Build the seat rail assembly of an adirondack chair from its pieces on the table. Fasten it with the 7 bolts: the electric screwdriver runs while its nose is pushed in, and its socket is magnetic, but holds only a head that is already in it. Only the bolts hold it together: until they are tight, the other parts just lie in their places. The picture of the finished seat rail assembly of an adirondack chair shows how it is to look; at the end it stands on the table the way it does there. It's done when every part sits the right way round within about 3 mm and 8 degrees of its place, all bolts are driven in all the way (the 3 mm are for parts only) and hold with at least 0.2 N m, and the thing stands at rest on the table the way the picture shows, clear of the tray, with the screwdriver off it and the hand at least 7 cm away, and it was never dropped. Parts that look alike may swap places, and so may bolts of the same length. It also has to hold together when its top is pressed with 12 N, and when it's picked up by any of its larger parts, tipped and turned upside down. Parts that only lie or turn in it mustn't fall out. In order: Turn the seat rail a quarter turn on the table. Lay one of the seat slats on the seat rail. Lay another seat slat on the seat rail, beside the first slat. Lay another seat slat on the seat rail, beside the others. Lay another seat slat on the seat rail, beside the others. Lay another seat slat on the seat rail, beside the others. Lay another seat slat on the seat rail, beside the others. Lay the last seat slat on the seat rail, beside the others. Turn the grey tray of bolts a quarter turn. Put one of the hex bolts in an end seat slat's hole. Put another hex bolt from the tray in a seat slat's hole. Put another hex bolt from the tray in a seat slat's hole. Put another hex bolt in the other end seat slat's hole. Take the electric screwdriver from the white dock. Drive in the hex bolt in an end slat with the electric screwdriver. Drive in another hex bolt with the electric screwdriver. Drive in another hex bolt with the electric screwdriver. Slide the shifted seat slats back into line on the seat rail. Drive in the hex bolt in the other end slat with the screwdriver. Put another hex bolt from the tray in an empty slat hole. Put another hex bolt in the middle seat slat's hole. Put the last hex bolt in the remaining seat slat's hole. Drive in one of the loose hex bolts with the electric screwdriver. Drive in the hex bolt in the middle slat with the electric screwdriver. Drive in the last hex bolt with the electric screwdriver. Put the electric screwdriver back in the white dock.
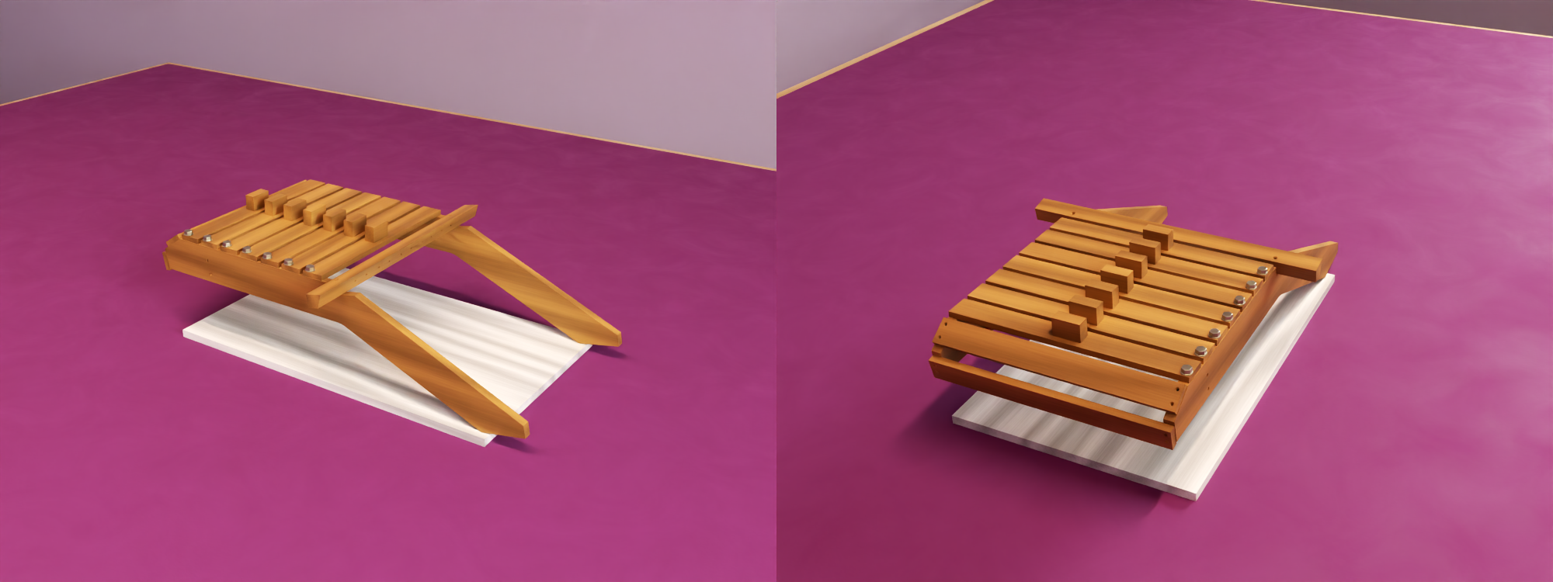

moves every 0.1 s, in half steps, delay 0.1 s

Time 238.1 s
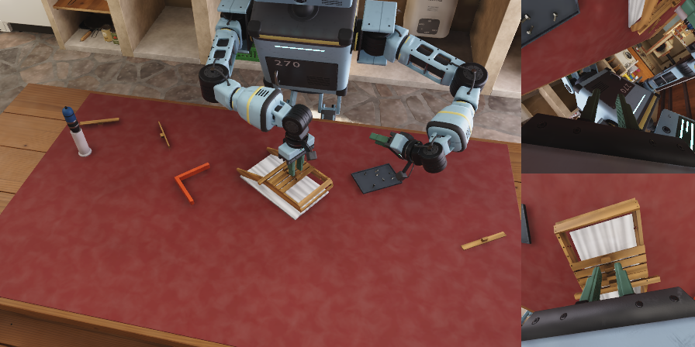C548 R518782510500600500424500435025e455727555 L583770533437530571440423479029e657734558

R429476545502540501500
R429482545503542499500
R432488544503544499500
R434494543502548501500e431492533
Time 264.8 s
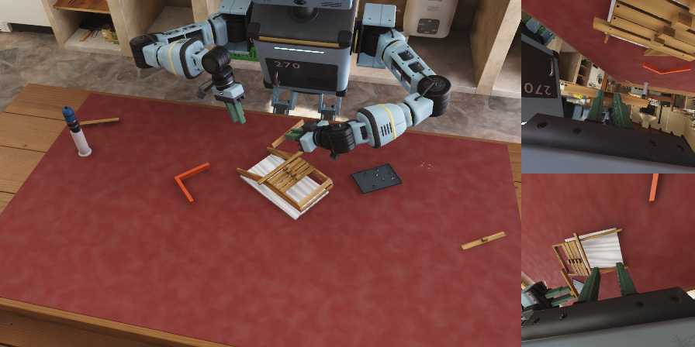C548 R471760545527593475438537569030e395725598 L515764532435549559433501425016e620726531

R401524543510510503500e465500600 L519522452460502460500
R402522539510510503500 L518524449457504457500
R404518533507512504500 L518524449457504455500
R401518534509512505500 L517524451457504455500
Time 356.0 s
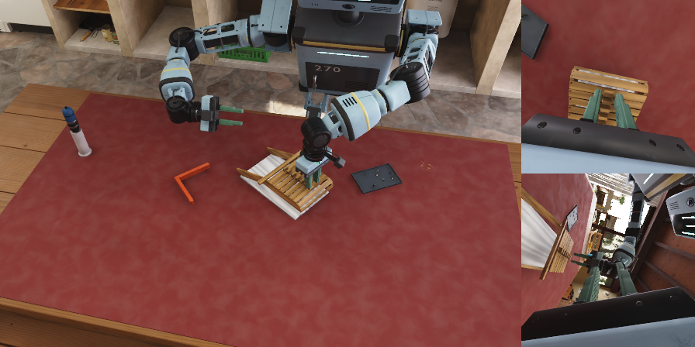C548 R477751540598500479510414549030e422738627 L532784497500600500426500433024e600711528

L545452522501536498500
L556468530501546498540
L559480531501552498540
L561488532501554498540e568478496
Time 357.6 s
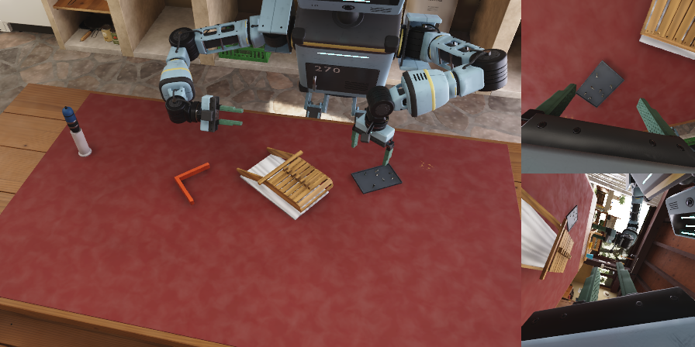C548 R477751540598500479511414549030e422738627 L580776520500600501431499573109e653702529

L549544517500550500500
L541552515500544500500
L533554514501536498500e522524503
L523550513501524498500
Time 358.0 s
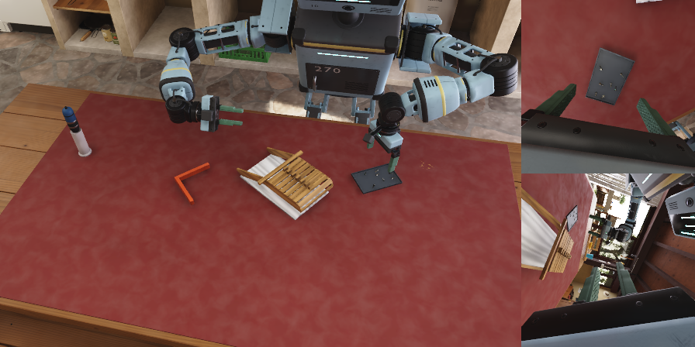C548 R477751540598500479511414549030e422738627 L590786524500600501461499592109e662708531

L510542507500512500500
L503534503
L502516501500500500500
L500504500
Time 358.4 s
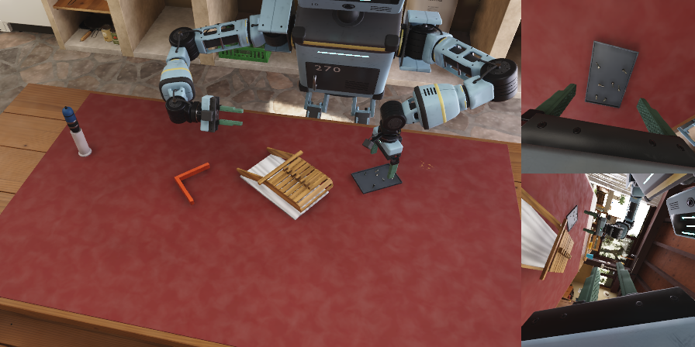C548 R477751540598500479510414549030e422738627 L592794525501600502469499595109e664712531

hold
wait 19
L498508499
L495520496
L491534495
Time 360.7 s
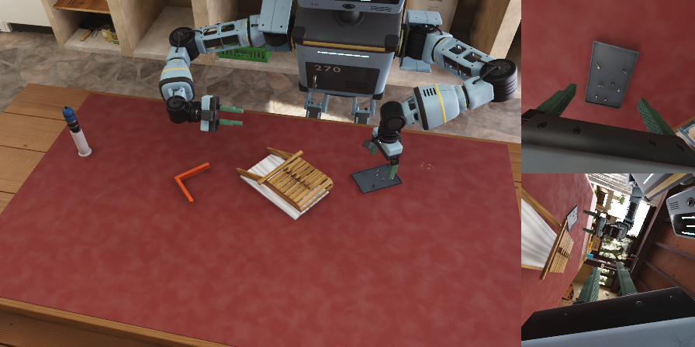C548 R477751540598500479511414549030e422738627 L592795525501600502468499595109e664713531

L489546496
L492550500499500502500
L498544499e492518493
Re500500500 L503532499
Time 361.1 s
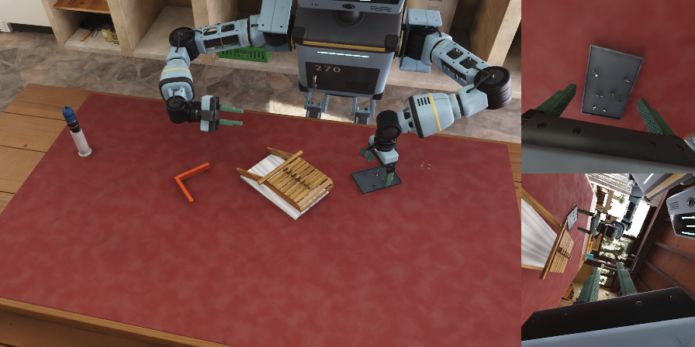C548 R477751540598500479511414549030e422738627 L590804524500600502468499595109e660718528

L500520500e495510496
Re500492500 L497512497
L499518502e497516497
Re501492498 L497508497
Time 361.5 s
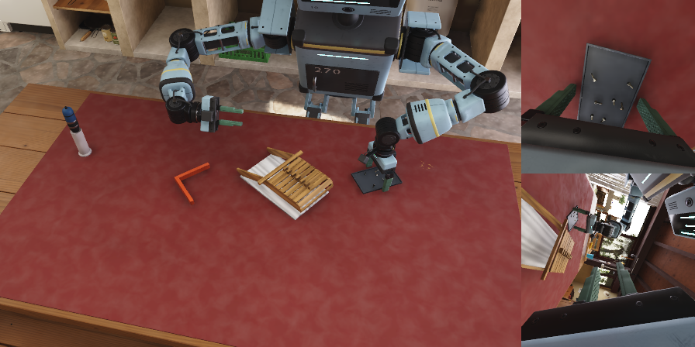C548 R477751540598500479510413549030e422739627 L591810525500600502468498595109e659720527

hold
hold
hold
hold
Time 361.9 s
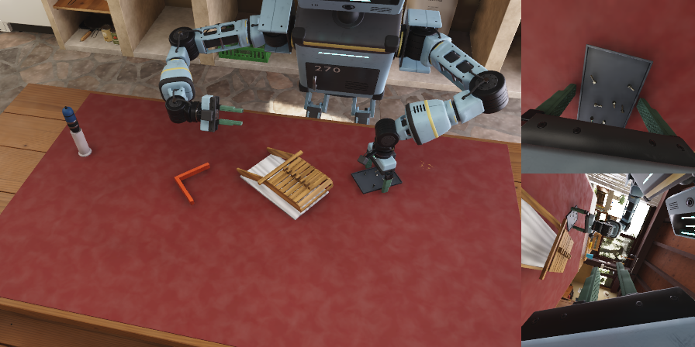C548 R477751540598500479510414549030e422738627 L590811524500600501468499595109e658720527

L500500500502500501470
hold
hold
hold
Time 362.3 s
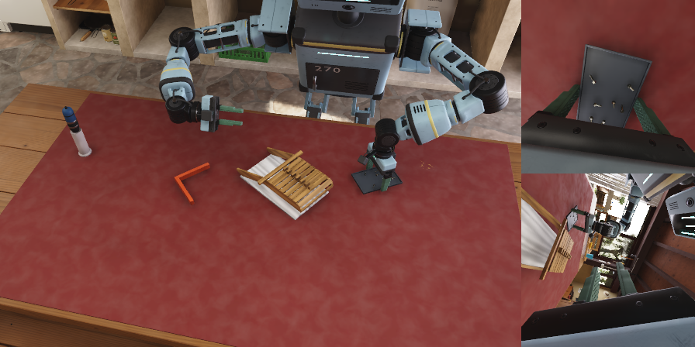C548 R477751540598500479510414549030e422738627 L590811524500600501468499595095e658720527

hold
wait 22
L500492500
L498478499
L499460497500488500500
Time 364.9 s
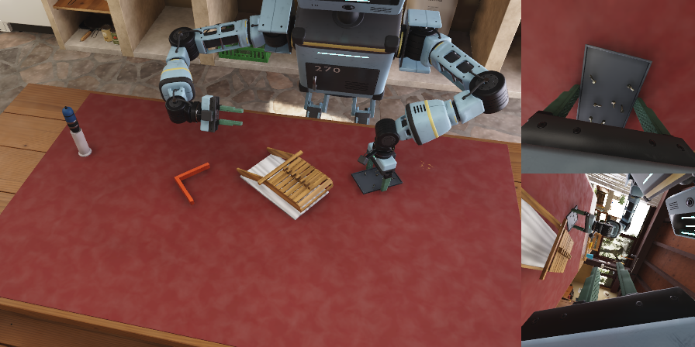C548 R477751540598500479511414549030e422738627 L590811524500600501468499595095e659720527

L497444497500472500500
L496452499500456500500
L496466499500442500500
L497478497500436500500
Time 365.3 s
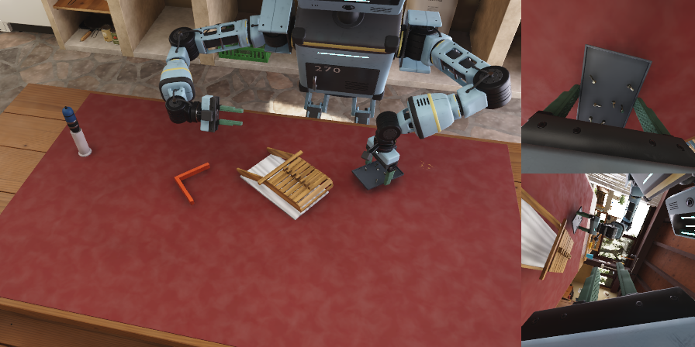C548 R477751540598500479510414549030e422738627 L590802524500600502451499587095e660716528

L496480492500434500500
L492482491500434500500
L491486489500434500500e490494497
L491492489500434500500
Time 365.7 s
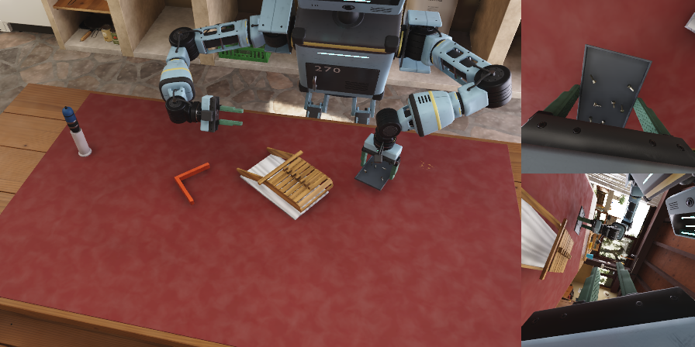C548 R477751540598500479511414549030e422738627 L589799523500600501415499553095e660716529

L491498487500434500500
L493502489502434501500e489502495
L493504489500436500500
L496512492500444500500
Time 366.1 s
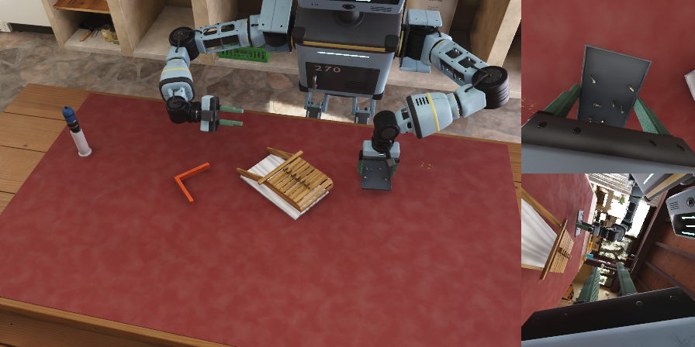C548 R477751540598500479510414549030e422737627 L587799520500600502400500505095e658716528

L497522495500454500500
L499530497500470500500
L497530501
L497520501e490508497
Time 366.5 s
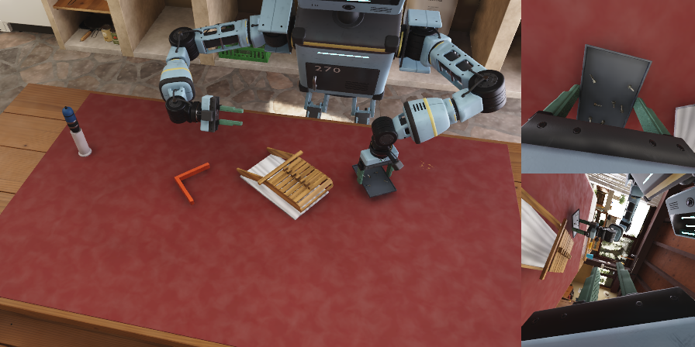C548 R477751540598500479511414549030e422738627 L586805518500600502404501470095e656720527

hold
L500496500
L501496503
hold
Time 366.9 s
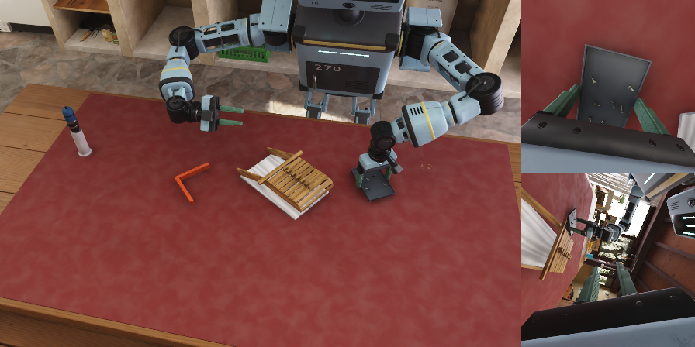C548 R477751540598500479510414549030e422737627 L586808519500600502405501470095e655721526

hold
hold
L500496500500498500500
L502500501
L502504501
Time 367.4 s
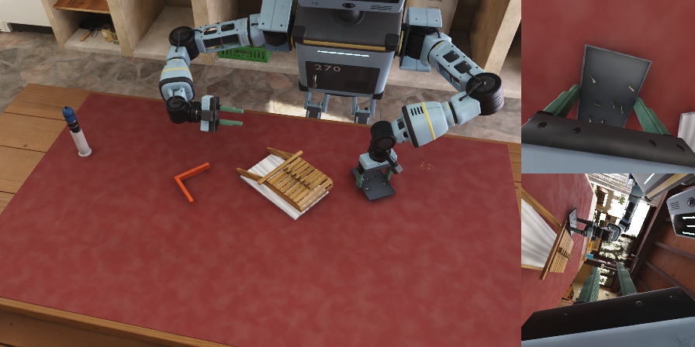C548 R477751540598500479510414549030e422737627 L586808519500600502405501469095e655721526

L502504501
L500504500
L499502502
L499502502
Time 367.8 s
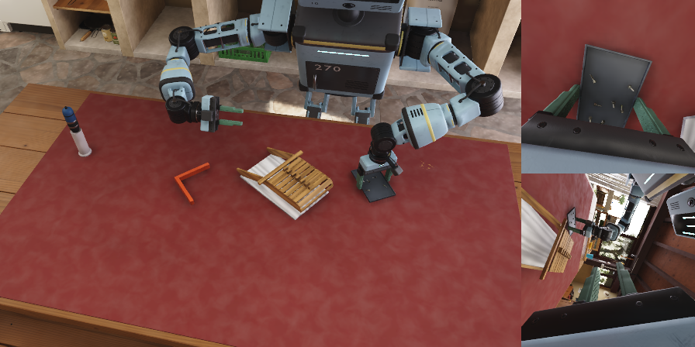C548 R477751540598500479511414549030e422737627 L586810519500600502405501469095e655722526

L502504501
L500494500500500500500
hold
hold
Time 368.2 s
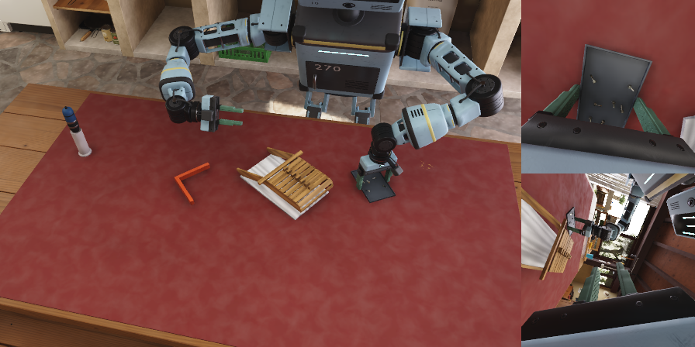C548 R477751540598500479511414549030e422737627 L586811519499600501405500469095e656723526

hold
hold
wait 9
L499496502503500499500
L499502502
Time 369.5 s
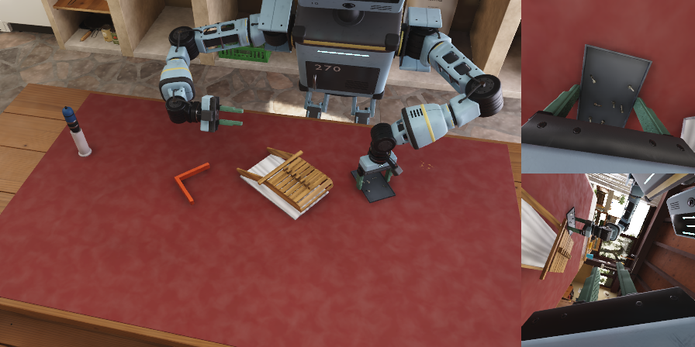C548 R477751540598500479511414549030e422737627 L586811519500600501405500469095e655722526

L499506502
hold
L501510503503502499514
hold
